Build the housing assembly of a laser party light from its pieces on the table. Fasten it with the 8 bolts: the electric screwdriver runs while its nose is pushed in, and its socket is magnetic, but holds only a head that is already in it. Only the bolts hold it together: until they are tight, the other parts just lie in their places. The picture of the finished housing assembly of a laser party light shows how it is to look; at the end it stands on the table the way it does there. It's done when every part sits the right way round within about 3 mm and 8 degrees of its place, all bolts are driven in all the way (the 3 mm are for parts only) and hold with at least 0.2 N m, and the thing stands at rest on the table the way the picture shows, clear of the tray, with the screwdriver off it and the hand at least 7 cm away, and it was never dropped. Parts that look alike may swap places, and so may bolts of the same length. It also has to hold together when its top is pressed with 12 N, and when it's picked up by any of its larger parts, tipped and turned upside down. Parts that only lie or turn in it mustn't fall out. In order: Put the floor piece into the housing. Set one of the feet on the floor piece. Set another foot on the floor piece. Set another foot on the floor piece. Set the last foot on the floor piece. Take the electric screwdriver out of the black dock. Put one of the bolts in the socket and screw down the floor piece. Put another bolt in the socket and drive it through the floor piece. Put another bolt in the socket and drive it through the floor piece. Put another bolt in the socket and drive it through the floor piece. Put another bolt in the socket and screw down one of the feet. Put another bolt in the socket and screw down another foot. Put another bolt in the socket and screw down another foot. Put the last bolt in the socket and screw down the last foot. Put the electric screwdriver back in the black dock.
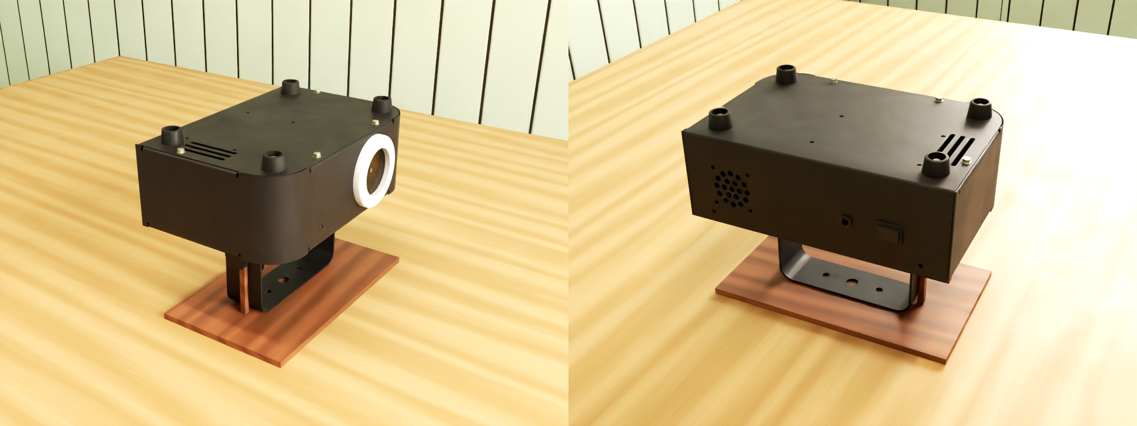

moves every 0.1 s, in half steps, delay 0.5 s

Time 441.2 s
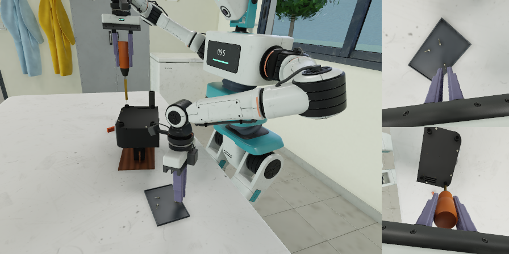C524 R438538471500600499403500477036e455490543 L500616380505600499532499595011e563525353

hold
hold
hold
hold
hold
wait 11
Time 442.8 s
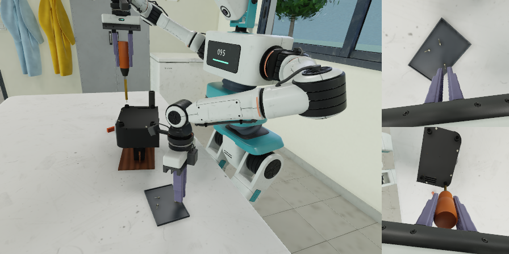C524 R438538471500600499403500477036e455490543 L500616380505600499532499595011e563525353

hold
hold
hold
hold
hold
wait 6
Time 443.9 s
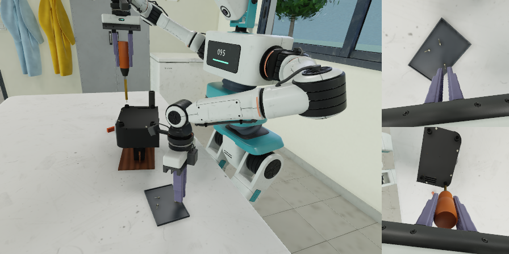C524 R438538471500600499403500477036e455490543 L500616380505600499532499595011e563525353

hold
hold
hold
hold
hold
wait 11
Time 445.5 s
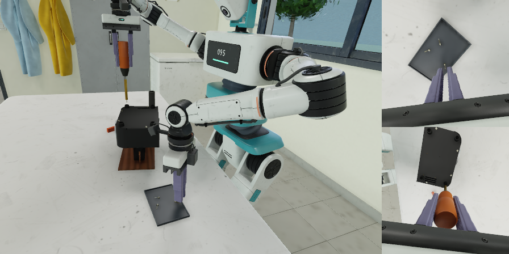C524 R438538471500600499403500477036e455490543 L500616380505600499532499595011e563525353

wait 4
R501500497 L494504502500494500500
R503502495 L489510504500488500500
R502508493 L483516506500480500500
R500512494 L479520505500474500500e471504508
R501512497500506500500 L482520504500480500500
R500508500500516500500 L491516503500490500500
R502502499500536500500 L498510501
R502500499500558500500e505486503 L503508501498500501489
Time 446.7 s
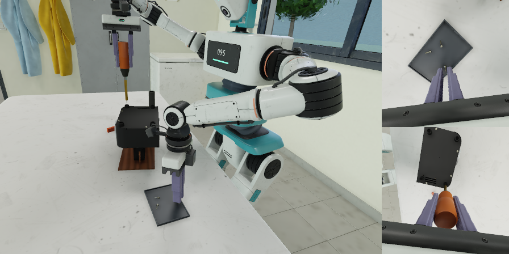C524 R438539470500600499403500477036e455490542 L498618381505600500526499596011e562525353

R502500499500566500500
R502500499500564500500
R500500500500532500500
R500498500500488500500
R498498501500452500500
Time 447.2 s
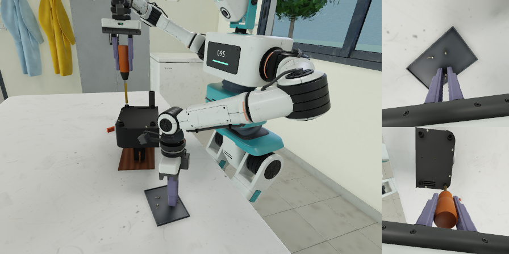C524 R439542470500600499400500497036e454491542 L495622381505600500514499599011e557527355

R498498501500432500500
R497498499500436500500e497504499
R499498498500454500500
R501498497500474500500
R500498500500490500500
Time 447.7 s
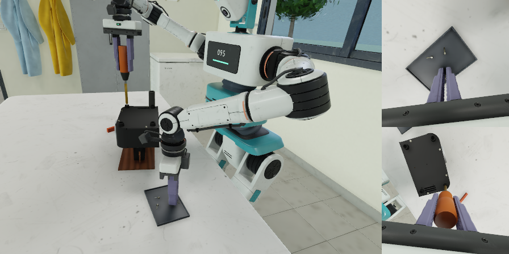C524 R439542470500600500402500521036e455490542 L495622382505600500514500599006e557526355

R500498500
R500498500500500500500
hold
hold
hold
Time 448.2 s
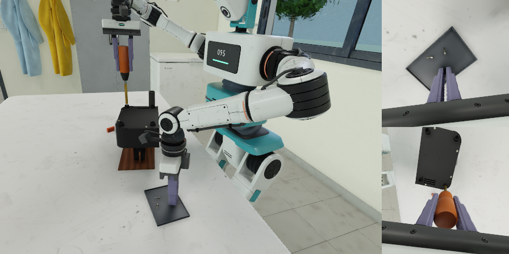C524 R438542470500600499402500478036e454491542 L495622382505600500514500599006e557526355

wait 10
L501504497
L499502498
R501500497 L495500497
L489500498
R501502497 L484498495
R499502498 L481498494
R500502500 L484500495
R500502500 L488502496
R502502499
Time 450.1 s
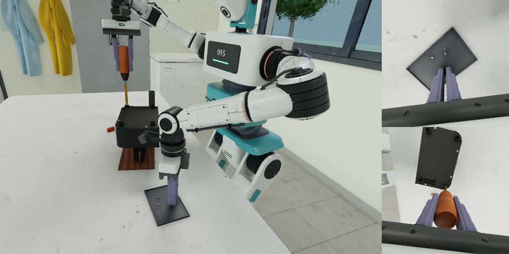C524 R438542470500600499403500478036e454491542 L495622382505600499514500599006e556526355

L497500499500500500514
L500500500500500500505
R501498502
hold
hold
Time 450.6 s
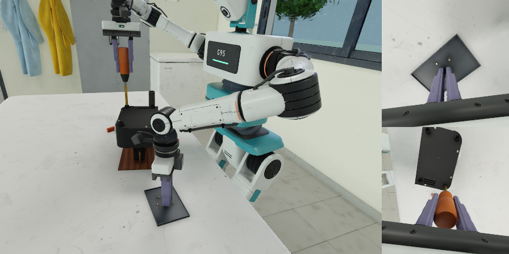C524 R438544470500600499403500478036e454492542 L491622380505600499514500599006e553527356

R500498500 L502500499
L506500498
R497498499 L512500498
L518500498
R499498498 L520500497
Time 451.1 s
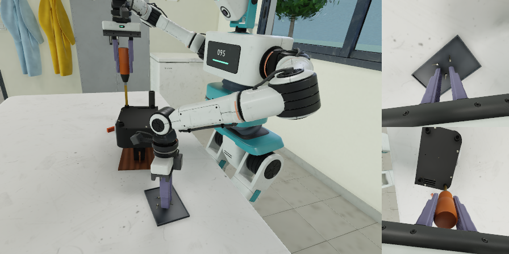C524 R439544470500600499403500478036e454492542 L490622380505600500514500599012e553527356

R501498497 L520500497
R503498497 L514502497
L506502498500500500489
R503500501 L504504499
hold
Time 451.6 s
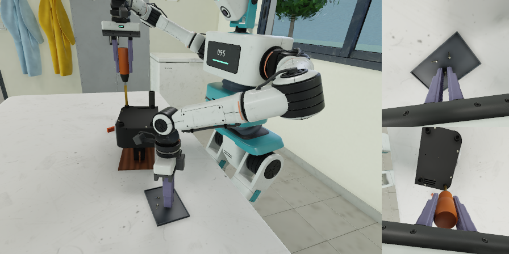C524 R438544470500600500403500478036e454492542 L493622380505600499514500599011e555527355

R501500504
hold
R498500501
hold
R496500499
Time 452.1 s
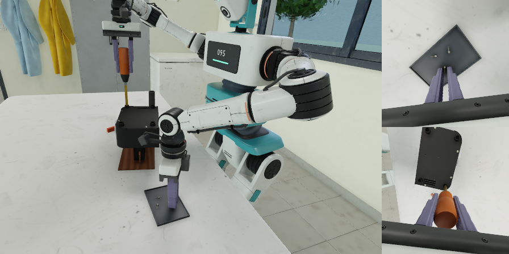C524 R439544469500600500403500478036e454492542 L496622379505600499514500599008e558526354

R495500497
hold
R497500497
hold
hold
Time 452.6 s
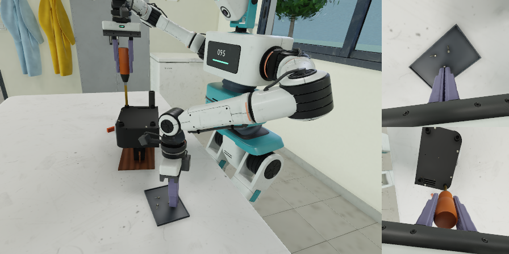C524 R438544470500600499403500478036e454492542 L496622379505600500515500599002e558526354

R497500499
hold
hold
hold
hold
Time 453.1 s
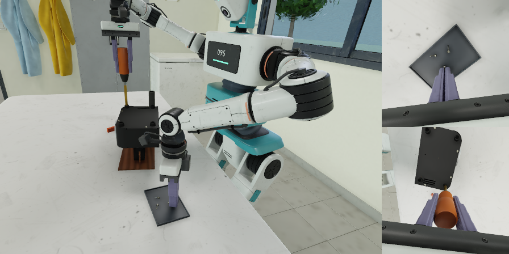C524 R438544469501600500403501478036e454492541 L496622379505600500515500599002e558526354

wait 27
L500500500
L500492500
R500500500 L498480501503500501500
R503500501 L494456508508504504500
R503502501 L489438518513510508500
R503506501 L481426536524518515500
R502510499 L472422549532524521500
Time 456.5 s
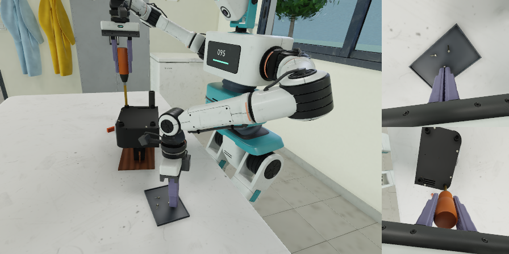C524 R438544469501600500403501478036e454492541 L496621379505600499514500599002e558526354

R502512499 L465422558534528524500
R502512499 L464426561534528526500
L463430565533526529500
L460432569534524531500
L457434572532524533500
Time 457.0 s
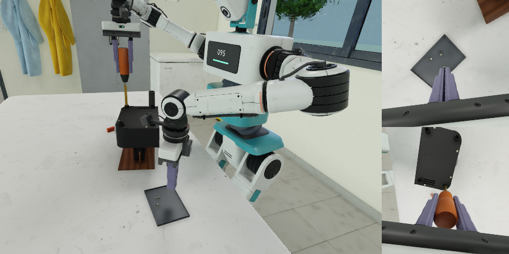C524 R438544470500600499403500478036e454492542 L493607385497599513525488596002e564523353

R500510500 L455434572531524536500e502510499
L455436574530522538500
L455440574530520538500
L454446575531520540500
R500510500 L452450576529518543500
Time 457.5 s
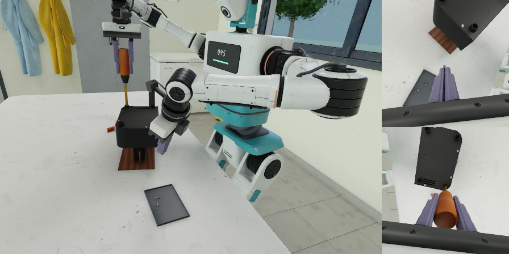C524 R439545470500600500403499478036e454492542 L483587402479587545553472580002e570524352

L452460577528514545500
R500510500 L456472581527512548500
L457494578526510546500
L461512570522508539500
L471522552516504528500e475568527
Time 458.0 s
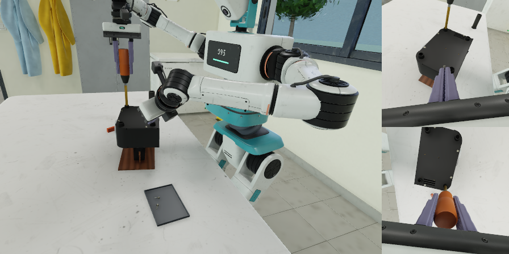C524 R439545470500600500403499478036e454492542 L471571422464560572577477559002e568529352

R500510500 L483524531510502516500
L492516513
hold
hold
hold
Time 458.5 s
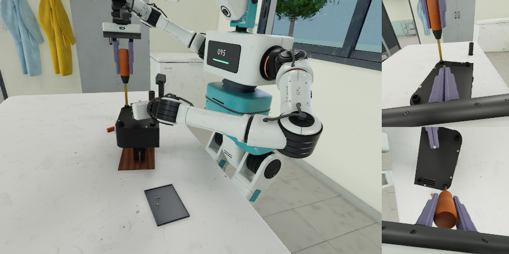C524 R439545470500600500403500478036e454492542 L459568442455525586588498547002e560549358

R500510500
hold
hold
R500510500
hold
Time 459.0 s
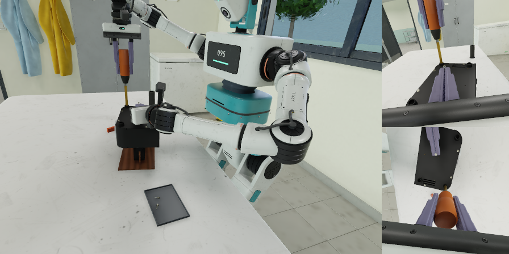C524 R439545470500600499403499478036e454493542 L458571445454521586588501547002e558554360

hold
R500510500
hold
hold
R500510500
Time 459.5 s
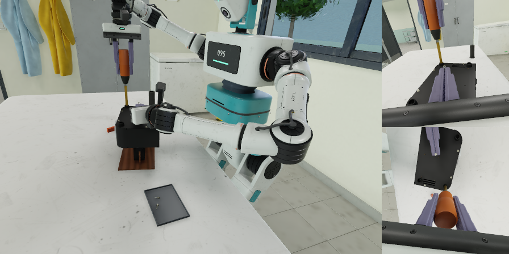C524 R439545470500600499403499478036e454493542 L458571445454521586588500547002e558554360

hold
hold
R500510500
hold
hold
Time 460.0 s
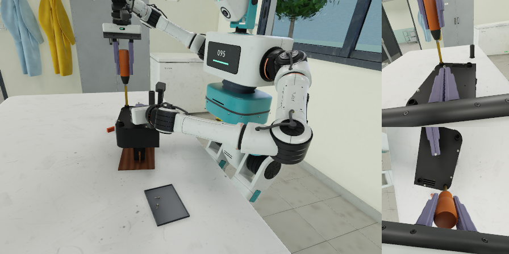C524 R439545470499600499403499478036e454493542 L458571445454521586588500547002e558554360

hold
hold
hold
hold
hold
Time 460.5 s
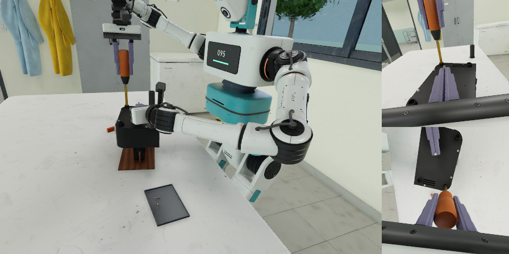C524 R439546470499600499403499478036e454493542 L458571445454521586588500547002e558554360

hold
hold
hold
hold
hold
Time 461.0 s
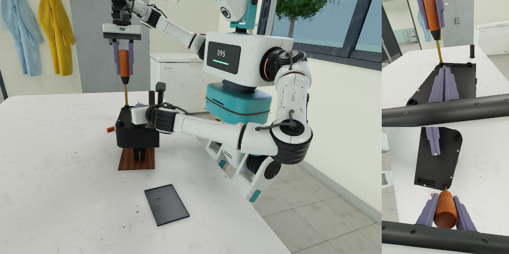C524 R439546470500600499403499478036e454493542 L458571445454521586588500547002e558554360

hold
hold
hold
hold
hold
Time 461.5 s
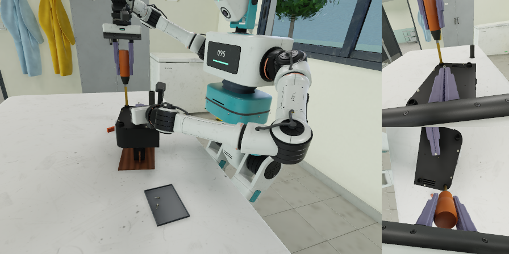C524 R439546470499600499403499477036e454493542 L458571445454521586588500547002e558554360

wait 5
R500504500
R500498500
R502480499500504500500
R503460497500510500500
R511436488500530500500e514462480
R521426476500556500500
R531430466500574500500
R537440460500584500500 L500502500
R543454452500588500500
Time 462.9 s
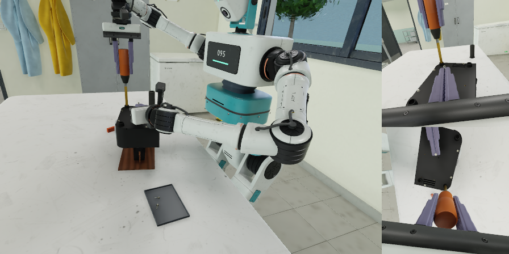C524 R439544470500600500402500479036e454493542 L458571445454521586588500547002e558554360

R545466447500588500500e535458452
R546484442500584500500
R545502438501576502500
R536514450501554502500
R521518470498528501500
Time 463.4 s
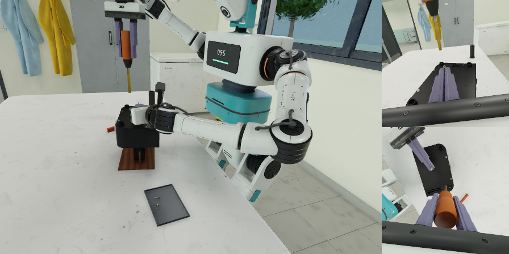C524 R445527463500600500405500532036e459482533 L458571445454521586588500547002e558554360

R509514489497510499500
R501508497
R500502500
hold
hold
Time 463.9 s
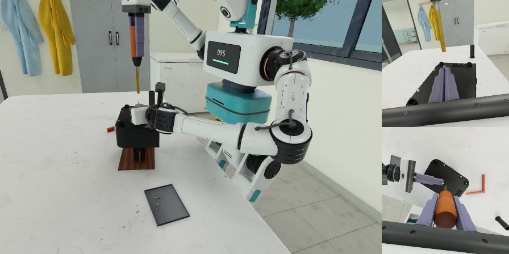C524 R457525449499600502449498586036e467474520 L458571445454521586588500547002e558554360

hold
hold
hold
hold
hold
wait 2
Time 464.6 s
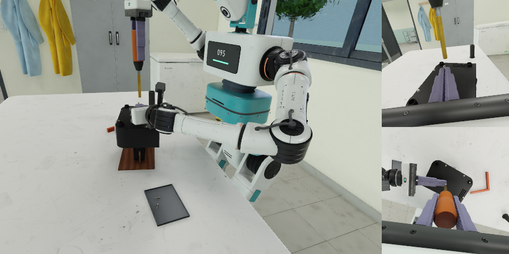C524 R458527447500600501453499588036e466475519 L458571445454521586588500547002e558554360

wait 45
R500502500
R497508499
R495514497
R493516498
R496514499
R498510501500496500500 L500498500
R500508500500480500500
R500504500500462500500
R501500502500440500500
R501498502498422501500e491512503
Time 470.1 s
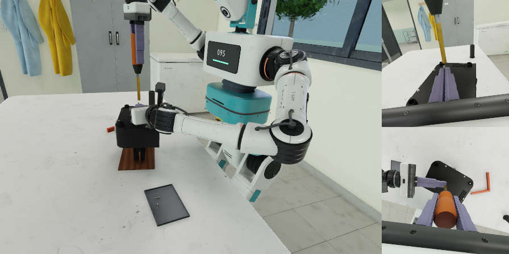C524 R457530447500600501453499588036e465476519 L458571445454521586588500547002e558554360

R500500500500414500500
R500500500500412500500
R500500500499412498500
R500498500499418498500
R500500500500434500500
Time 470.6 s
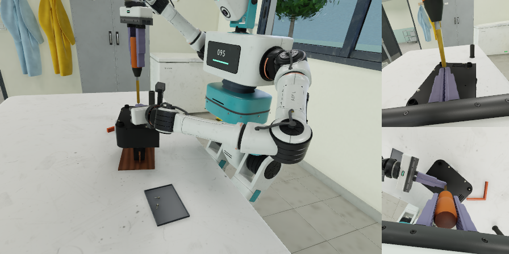C524 R457532447499600501430499572036e463478519 L458571445454521586588500547001e558554360

R502500499500454500500
R502500499499476498500
hold
hold
R502500499
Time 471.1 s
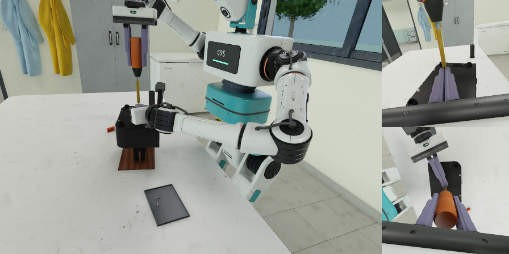C524 R456532446499600500400499499036e460483519 L458571445454521586588500547001e558554360

hold
hold
hold
hold
hold
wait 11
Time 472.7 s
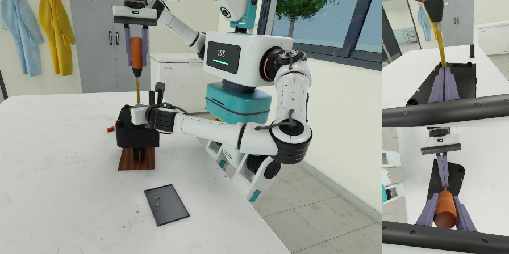C524 R456533446500600500402499478036e459484519 L458571445454521586588500547002e558554360

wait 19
L500498500501500502514
L500500500501500502512
hold
hold
hold
R501490502 L504498494
R501478502e509484501 L511494483
R506466519 L518484466491502505500
R513458544 L524472452480504511495
R521472573 L527472442463510521500
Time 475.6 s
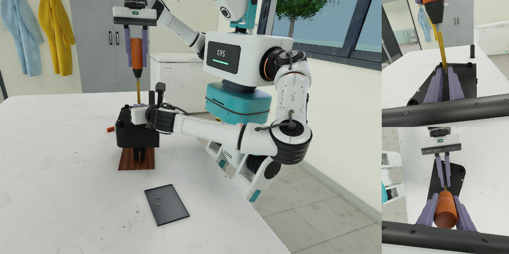C524 R456533446500600500403500478036e459485519 L458571445454520586588501547014e558555360

R525496593 L529484437445518531500
R526522597 L528504433434526535500
R526542588 L525524430430532536500
R520548565502500499500 L525540430429538535500
R512540536 L524548433432544531500
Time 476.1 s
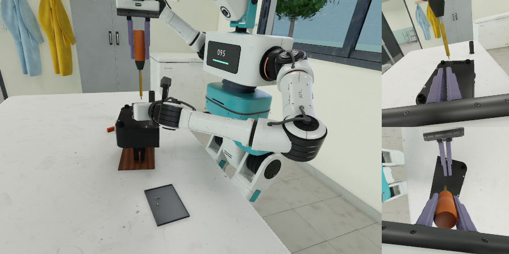C524 R458526452500600499403500478036e460481523 L462566436454527585589511544007e563550357

R505526515 L522556435435548526500
R501514504 L523562437436550524500
L522564440439554521500e485482501
R500500500 L520564440442556515500
L520568440444558510500
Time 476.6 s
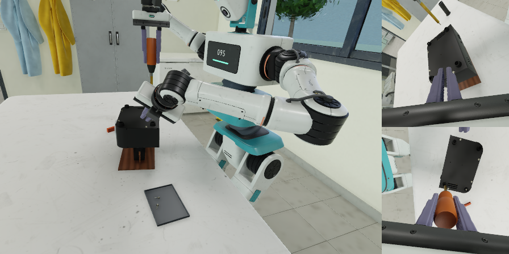C524 R464535474499600499403499478036e458486546 L469571418462562569583555496007e567538353

L521572442448562507500
L519574445450564502500
L518574447451564498500
L514574455456562494500
L512574462461556492500
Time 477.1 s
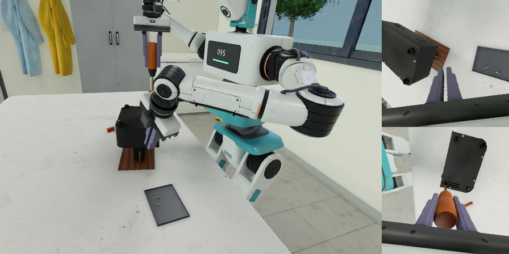C524 R464538475500600500402500478036e457488548 L475588401475588541552548429007e563534353

L510562473472540493500
L504542488486522496500
L501522497495510497500
L500510500
L500504500
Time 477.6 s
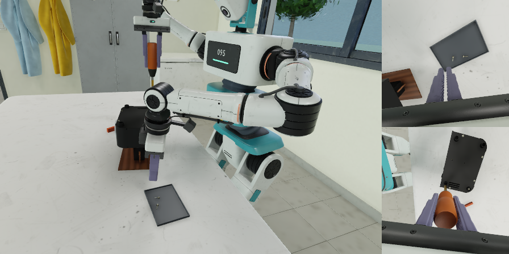C524 R464538475500600500402500478036e457488548 L479608387492599509499509400007e556536356

hold
hold
hold
hold
hold
